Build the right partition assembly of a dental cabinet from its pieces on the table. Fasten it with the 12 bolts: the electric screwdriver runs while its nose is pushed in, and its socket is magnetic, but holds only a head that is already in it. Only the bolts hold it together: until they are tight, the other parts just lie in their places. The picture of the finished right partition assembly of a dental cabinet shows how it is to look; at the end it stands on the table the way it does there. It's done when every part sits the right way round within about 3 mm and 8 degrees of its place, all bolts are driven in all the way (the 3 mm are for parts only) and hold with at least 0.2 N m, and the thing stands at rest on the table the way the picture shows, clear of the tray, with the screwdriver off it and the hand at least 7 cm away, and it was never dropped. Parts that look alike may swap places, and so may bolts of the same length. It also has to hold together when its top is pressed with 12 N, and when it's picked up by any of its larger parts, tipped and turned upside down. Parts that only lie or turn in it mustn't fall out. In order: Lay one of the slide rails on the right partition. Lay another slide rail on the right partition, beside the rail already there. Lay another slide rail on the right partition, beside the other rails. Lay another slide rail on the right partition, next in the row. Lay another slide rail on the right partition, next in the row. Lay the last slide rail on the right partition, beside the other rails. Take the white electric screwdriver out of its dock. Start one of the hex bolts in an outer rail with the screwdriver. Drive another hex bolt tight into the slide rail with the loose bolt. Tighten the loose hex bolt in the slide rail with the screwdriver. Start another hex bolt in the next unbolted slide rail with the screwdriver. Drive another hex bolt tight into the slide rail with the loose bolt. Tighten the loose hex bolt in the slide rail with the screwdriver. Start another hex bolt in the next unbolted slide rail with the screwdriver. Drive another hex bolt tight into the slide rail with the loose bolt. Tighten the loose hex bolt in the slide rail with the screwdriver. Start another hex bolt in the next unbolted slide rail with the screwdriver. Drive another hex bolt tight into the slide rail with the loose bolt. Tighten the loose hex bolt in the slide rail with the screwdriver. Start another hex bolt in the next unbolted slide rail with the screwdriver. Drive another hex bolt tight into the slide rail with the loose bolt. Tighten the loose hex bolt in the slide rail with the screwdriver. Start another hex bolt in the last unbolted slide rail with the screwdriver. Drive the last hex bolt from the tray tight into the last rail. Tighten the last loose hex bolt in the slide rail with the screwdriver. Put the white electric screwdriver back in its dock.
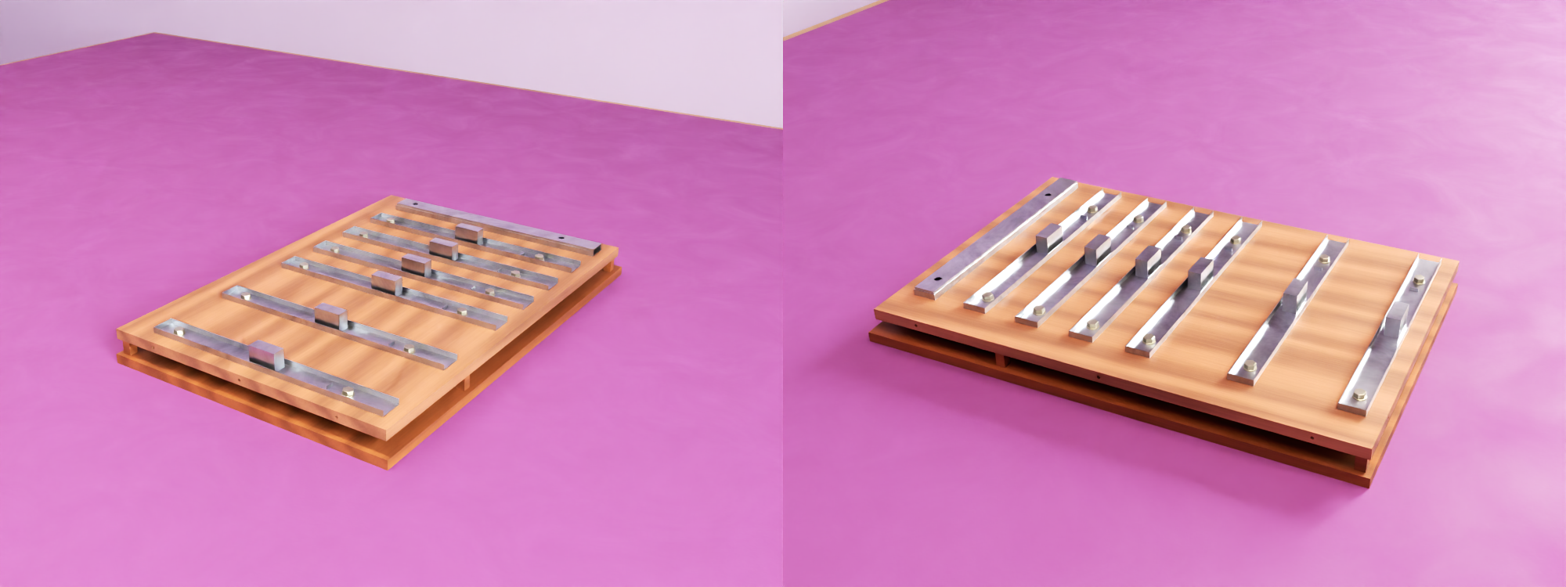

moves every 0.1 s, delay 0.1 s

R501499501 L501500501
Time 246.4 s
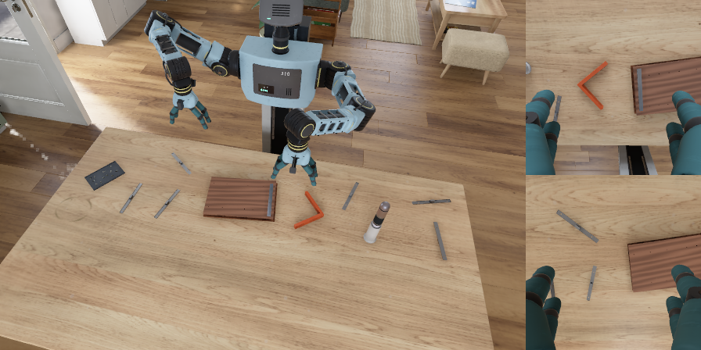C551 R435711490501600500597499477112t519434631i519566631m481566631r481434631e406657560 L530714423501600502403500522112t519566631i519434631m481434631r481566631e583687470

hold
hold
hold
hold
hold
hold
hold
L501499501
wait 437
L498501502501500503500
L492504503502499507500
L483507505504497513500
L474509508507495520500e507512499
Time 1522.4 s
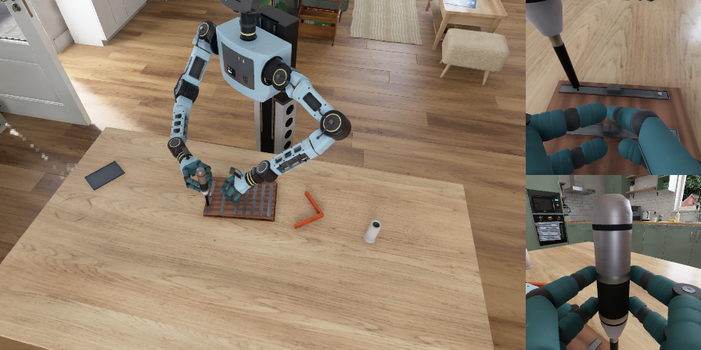C551 R446748443555502416416500445026t519479630i519521630m481521631r481479630e416735565 L460778454419559502502500600000t501500632i519487605m481487606r481513606e566700469

R500500502
R500501502
hold
hold
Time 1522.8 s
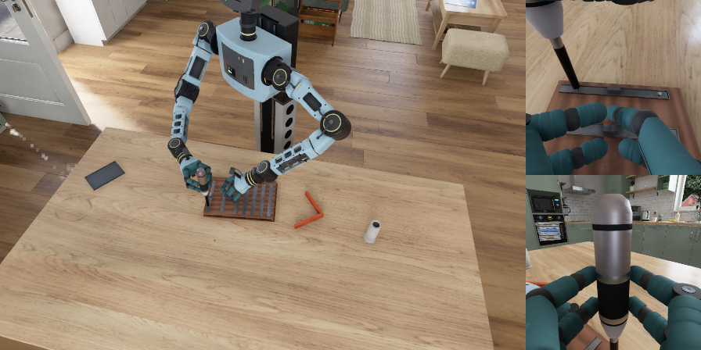C551 R446749443555502416416500445026t519479630i519521630m481521631r481479630e416735565 L460778454419559502502500600000t501500632i519487605m481487606r481513606e566700469

hold
R501499502
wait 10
R500499502
hold
R500500502
hold
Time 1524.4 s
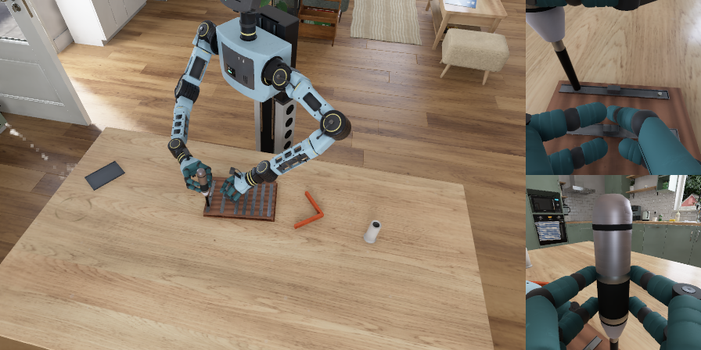C551 R446749443555502416416500445026t519479630i519521630m481521631r481479630e417735565 L460778454419559502502500600000t501500632i519487605m481487606r481513606e566700469

hold
R500499501
hold
hold
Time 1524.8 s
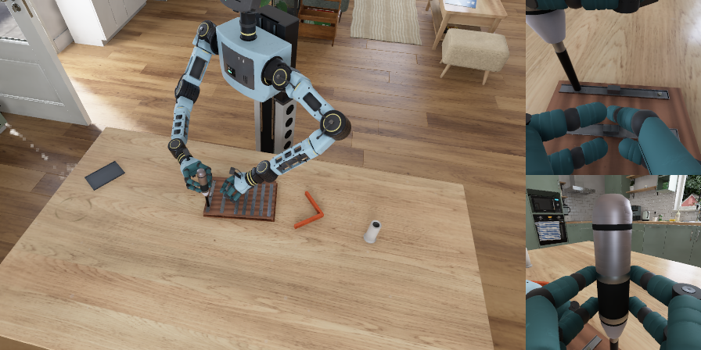C551 R446750443555502416416500445026t519479630i519521630m481521631r481479630e417735565 L460778454419559502502500600000t501500632i519487605m481487606r481513606e566700469

R500499502
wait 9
R500500502
R500501502
R500502502
R500503501
hold
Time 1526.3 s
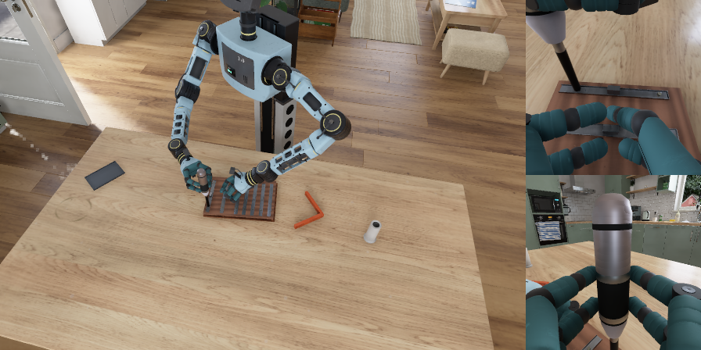C551 R446750443555501416416500445026t519479630i519521630m481521631r481479630e417735564 L460778454419559502502500600000t501500632i519487605m481487606r481513606e566700469

hold
R499502502
hold
hold
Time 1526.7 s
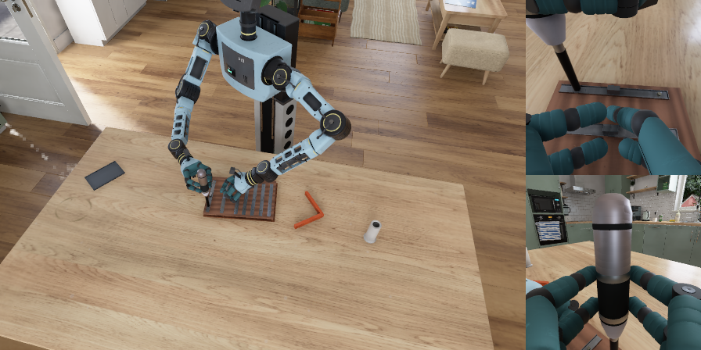C551 R446750443555501416416500445026t519479630i519521630m481521631r481479630e418735564 L460778454419559502502500600000t501500632i519487605m481487606r481513606e566700469

hold
hold
hold
hold
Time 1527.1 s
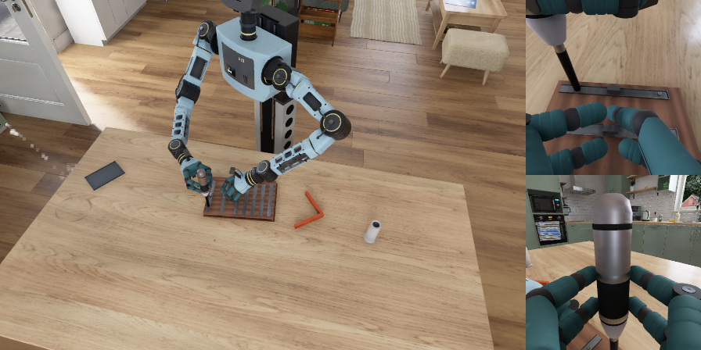C551 R446750443555501416416500445026t519479630i519521630m481521631r481479630e418735564 L460778454419559502502500600000t501500632i519487605m481487606r481513606e566700469

hold
hold
R500501501
hold
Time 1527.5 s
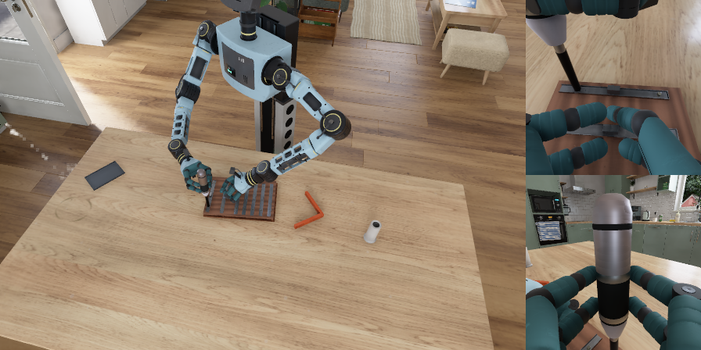C551 R446750443555501416416500445026t519479630i519521630m481521631r481479630e418735564 L460778454419559502502500600000t501500632i519487605m481487606r481513606e566700469

hold
hold
hold
hold
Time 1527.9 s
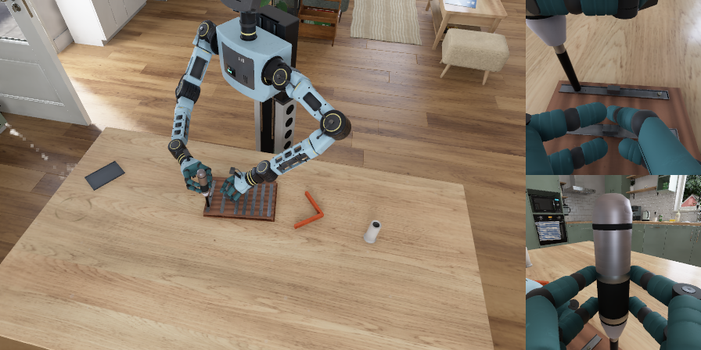C551 R446750443555501416416500445026t519479630i519521630m481521631r481479630e418735564 L460778454419559502502500600000t501500632i519487605m481487606r481513606e566700469

R499499502
R500498502
R500498502
hold
hold
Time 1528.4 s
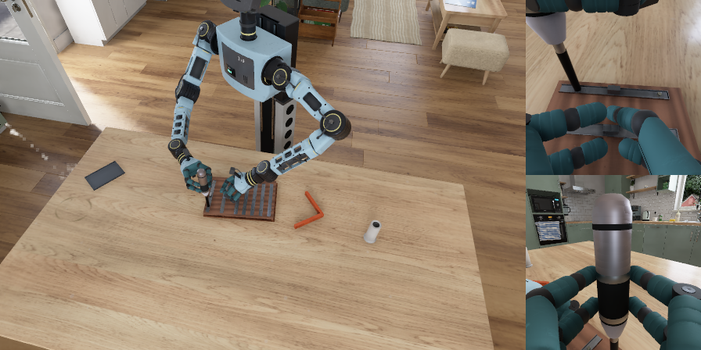C551 R446750443555501416416500445026t519479630i519521630m481521631r481479630e417735564 L460778454419559502502500600000t501500632i519487605m481487606r481513606e566700469

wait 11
R500500501
R500501501
R500502501
hold
R499502502
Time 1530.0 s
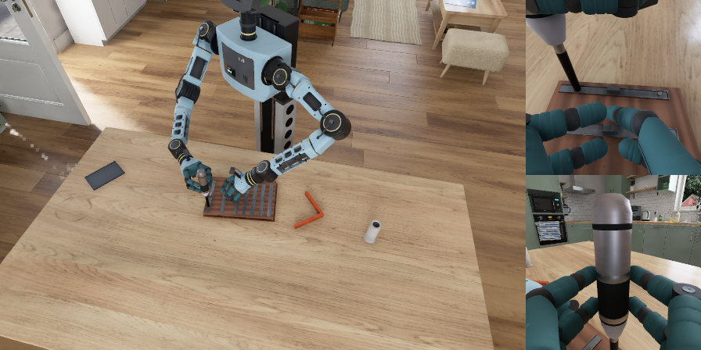C551 R446750443555501416416500445026t519479630i519521630m481521631r481479630e417735564 L460778454419559502502500600000t501500632i519487605m481487606r481513606e566700469

R499502502
R500503502
hold
hold
